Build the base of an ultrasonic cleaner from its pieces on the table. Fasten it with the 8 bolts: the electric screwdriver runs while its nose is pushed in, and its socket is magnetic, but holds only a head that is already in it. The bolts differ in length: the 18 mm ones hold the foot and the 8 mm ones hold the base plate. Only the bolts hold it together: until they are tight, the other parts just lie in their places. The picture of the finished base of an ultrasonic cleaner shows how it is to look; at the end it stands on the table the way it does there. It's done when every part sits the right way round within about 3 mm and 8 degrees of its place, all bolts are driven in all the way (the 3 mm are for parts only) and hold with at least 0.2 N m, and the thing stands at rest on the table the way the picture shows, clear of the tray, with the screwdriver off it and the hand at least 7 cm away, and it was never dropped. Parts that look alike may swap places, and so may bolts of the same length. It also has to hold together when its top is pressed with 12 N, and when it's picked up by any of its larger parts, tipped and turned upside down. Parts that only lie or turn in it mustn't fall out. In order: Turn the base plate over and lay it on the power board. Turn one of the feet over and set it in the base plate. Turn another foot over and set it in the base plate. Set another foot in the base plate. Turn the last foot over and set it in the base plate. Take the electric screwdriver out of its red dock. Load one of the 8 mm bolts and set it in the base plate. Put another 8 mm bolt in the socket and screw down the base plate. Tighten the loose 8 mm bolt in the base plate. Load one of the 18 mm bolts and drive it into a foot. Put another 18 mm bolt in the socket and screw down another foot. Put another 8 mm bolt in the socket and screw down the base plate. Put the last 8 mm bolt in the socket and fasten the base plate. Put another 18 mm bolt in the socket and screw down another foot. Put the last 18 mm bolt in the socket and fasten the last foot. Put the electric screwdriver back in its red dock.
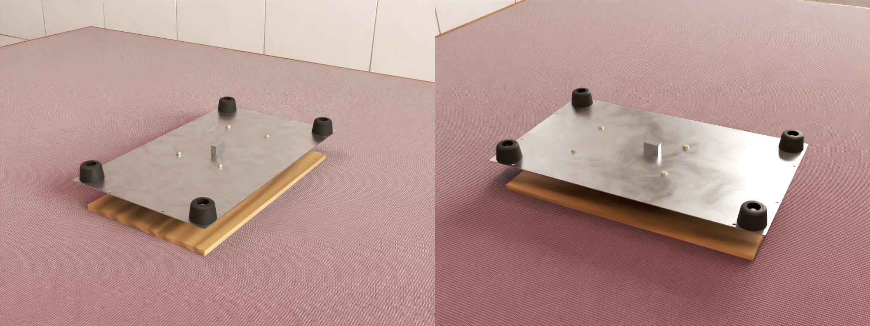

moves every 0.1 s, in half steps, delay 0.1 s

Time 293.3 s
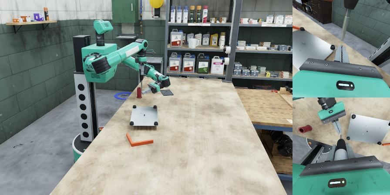C520 R489609669500600500532500405031e428576605 L490646670415527455453500588002e502629782

R498504502
hold
hold
hold
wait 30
R498500504
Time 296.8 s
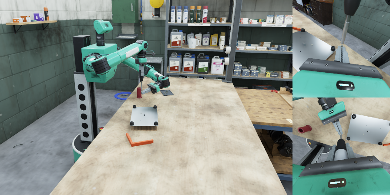C520 R489610669500600500532500405031e427577605 L490646670415526454453500588002e502630782

R499504506
R499504506
R500502504
R499500506
R499500510
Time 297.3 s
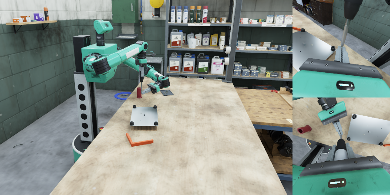C520 R490612670500600500531500405031e428578605 L490646670415526454453500588002e502630782

R495500508
R492498499
R495498493
R501500492
R506500499
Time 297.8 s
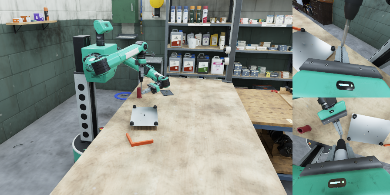C520 R489612669500600500532500405031e427578604 L490646670415526454453500588002e502630782

R505498509
R499498512
R491498507
R492498501
R496498496
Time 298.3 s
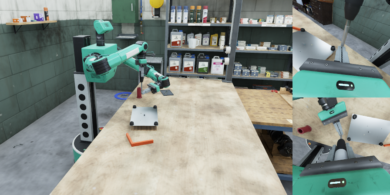C520 R489612670500600499532500405031e428578605 L490646670415526454453500588002e502630782

R502498498
R506498505
R503498506
R499498506
R496498504
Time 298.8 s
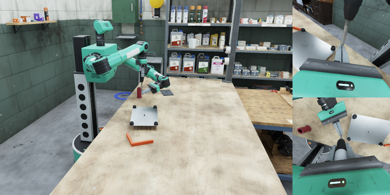C520 R490612670499600499532500405031e428578605 L490646670415526454453500588002e502630782

R496498502
hold
hold
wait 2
R498498502
hold
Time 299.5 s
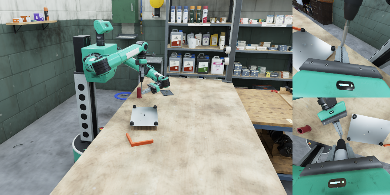C520 R490612670499600500532500405031e428578605 L490646670415526454453500588002e502630782

hold
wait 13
R500498502500496500500
R500496502500484500500
R500496502500460498500
R498496502500428498500e500504500
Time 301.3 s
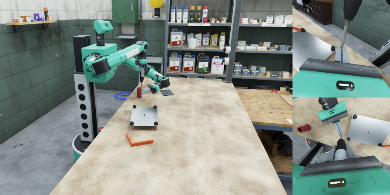C520 R490612670499600500536500407031e428578605 L490646670415526454453500588002e502630782

R498496502500408498500
R498496502500398498500
R500498502500396500500
R500498502500398500500e504508500
R500496502500436498500
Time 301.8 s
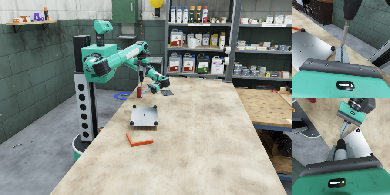C520 R490612669500600500593500463031e428581604 L490646670415526454453500588002e502630782

R498496502498514498500
R498496502498578500500
R498498504498602500500
R498498504498604500500e496488500
R498498504498602498500
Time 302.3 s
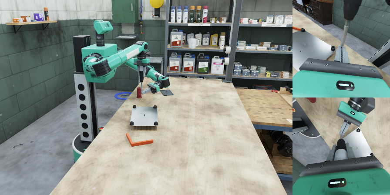C520 R490612669499600500584500446031e428580604 L490646670415526454453500588002e502630782

R498496502500586498500
R498496502500554500500
hold
R500496502498494500500
R500496502498482500500
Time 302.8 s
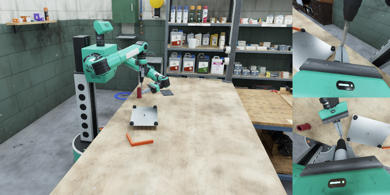C520 R490613669499600500537501407031e427579604 L490646670415526454453500588002e502631782

hold
hold
hold
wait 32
L498498504500500500515
L498498504500500500508
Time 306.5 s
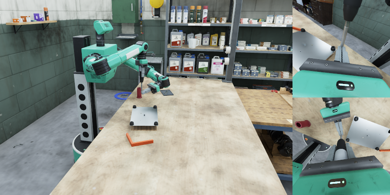C520 R490613669499600500544501410031e428579604 L490646670415526454453500588002e502631782

hold
hold
hold
L502498504
L507496507
R498496502 L516496518500500496500
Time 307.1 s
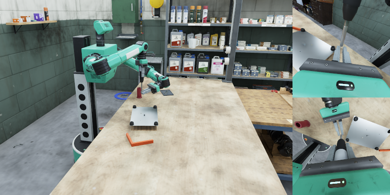C520 R490613669499600500544500410031e428579605 L490646670415526454453500588009e502631782

R498494498 L525498533503500492500
R499494486 L535504552505502487500
R503496470 L543510567508504479500
R507504449 L548514579511504473500
R514510429e465512486 L549520588513504471500
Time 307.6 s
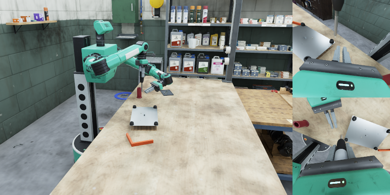C520 R490612666499600500544500410031e426579604 L498647680418536456454501589009e506627790

R515514415 L551522592513504469500e527462567
R513512411 L549522592514504467500
R514514409 L549520592514504467500
R516516405 L548520594513506469500
R518518405 L548520594513506469500
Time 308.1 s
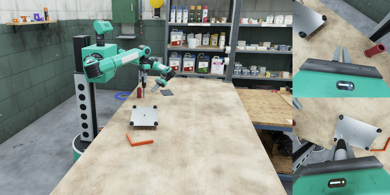C520 R495617643499600500544500410031e416583600 L512654704431563465457503590009e513618810

R516520405 L548524596514504467500
R516518405 L550522596514504467500
R518518407e494502499 L550520594515504469500
R520520408 L552520594516504467500e500464556
R517522411e506506501 L550522594514504467500
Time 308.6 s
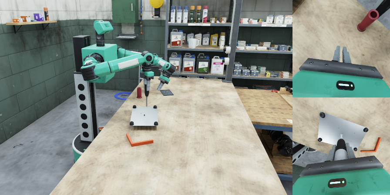C520 R500623617499600500544500410031e411586599 L525660729452584477461503592009e515610828

R514522425 L550522598514504467500
R510524443 L548528598513504469500
R510518463 L550520596513504469500
R504520482 L550520594515504469500e489476549
R501520494 L549520584513504469500
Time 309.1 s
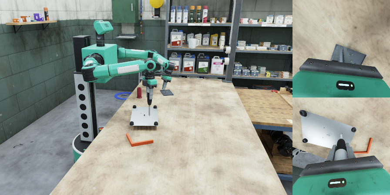C520 R504631598499600500544500410031e412588599 L540667757481598491466502594009e512602848

R498520500 L545522573511504473500
R498516502 L534526556508504481500
R500508504 L522526537505502488500
L508522519503500494500
L501516508
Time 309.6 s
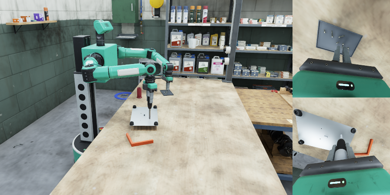C520 R504636597500600500544500410031e411589598 L550673771498600499469500595009e510602855

L500508502
hold
hold
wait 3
R500496502 L498498502
hold
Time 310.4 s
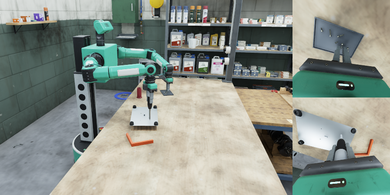C520 R504636597500600500544500410031e411589598 L550676772499600500469500595009e509603855

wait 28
R496496504
R496498504
R496500504
R498500502
R498500502
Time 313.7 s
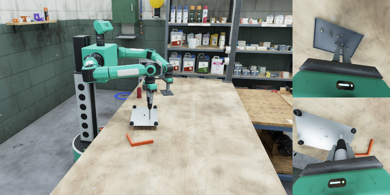C520 R504637597500600500544500410031e411589598 L550676772499600500468500595009e509603855

R500500502
hold
hold
hold
hold
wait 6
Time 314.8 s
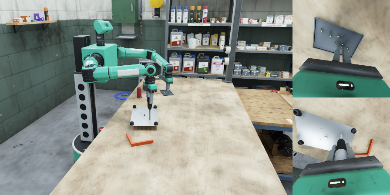C520 R504637597499600500544500410031e411589598 L550676772499600500469500595009e509603855

hold
hold
R498496502
hold
hold
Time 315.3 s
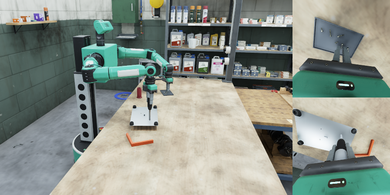C520 R504638597500600500544500410031e411590598 L550676772499600500468500595009e509603855

hold
hold
hold
hold
hold
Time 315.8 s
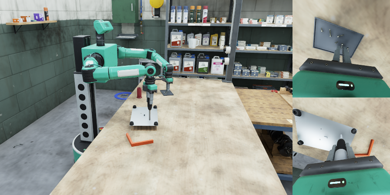C520 R504638597499600500544500410031e411590598 L550676772499600500468500595009e509603855

hold
R498490502
R498488504
hold
R497494506
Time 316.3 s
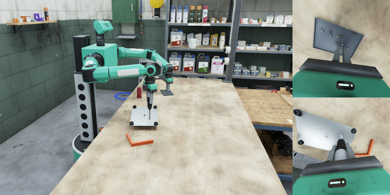C520 R504637597500600500544500410031e411589598 L550676772499600500468500595009e509603855

R496496502
R496494498
R500494498
R506494501
R505496507
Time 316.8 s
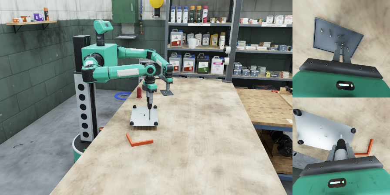C520 R504637597500600500544500410031e411589598 L550676772499600500469500595009e509603855

R499496510
R491494507
R488494499
R494496497
R504498500
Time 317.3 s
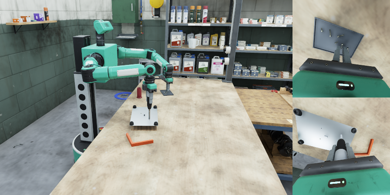C520 R503637597500600500544500410031e410590598 L550676772499600500469500595009e509603855

hold
hold
hold
hold
hold
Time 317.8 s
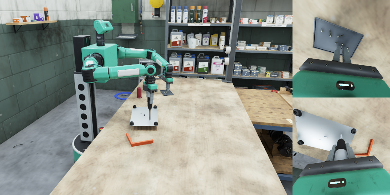C520 R504637597500600500544500410031e411590598 L550676772499600500468500595009e509603855

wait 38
R498496504
R495496506
R493498507
R493498505
R496498500
R498496496
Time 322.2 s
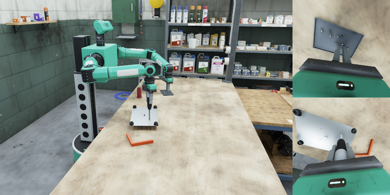C520 R504637597500600499544499410031e410590598 L550676772499600500468500595009e509603855

R504496498
R508494505
R501494508
R491494509
R488494501
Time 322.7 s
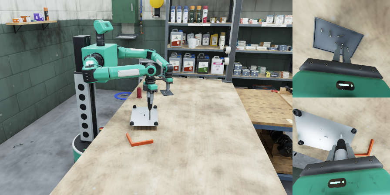C520 R504637597499600499544500410031e412590599 L550676772499600500469500595009e509603855

R493494493
R502494496
R510496503
R506498505
R498498504
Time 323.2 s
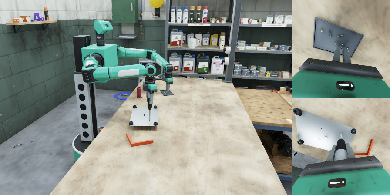C520 R504637597499600500544501410031e411590598 L550676772499600500468500595009e509603855

R494498503
hold
hold
hold
hold
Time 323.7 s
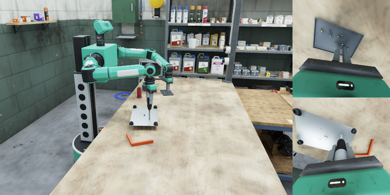C520 R504638597500600500544500410031e411590598 L550676772499600500469500595009e509603855

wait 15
R500498504
R502500504
R504502504
R504502504
R501500506
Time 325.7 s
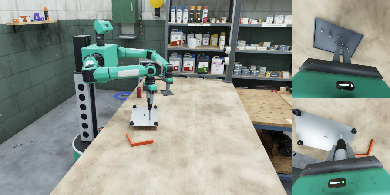C520 R504638597499600499544500410031e411590598 L550676772499600500469500595009e509603855

R499500506
R496500504
R492500499
R490500497
R490500495
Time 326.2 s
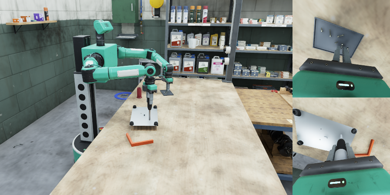C520 R504638597500600500544500410031e411590598 L550676772499600500468500595009e509603855

R496500498
R502500498
R508500503
R509500507
R507500509
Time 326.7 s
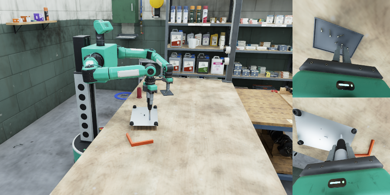C520 R504638597499600500544501410031e411590598 L550676772499600500469500595009e509603855

R501500508
R498500504
R494498499
R494498499
hold
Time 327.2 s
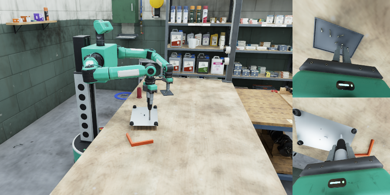C520 R504638597499600500544500410031e411590598 L550676772499600500469500595009e509603855

hold
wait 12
R498502502
R498504500
R498506500
R500506500500500500500
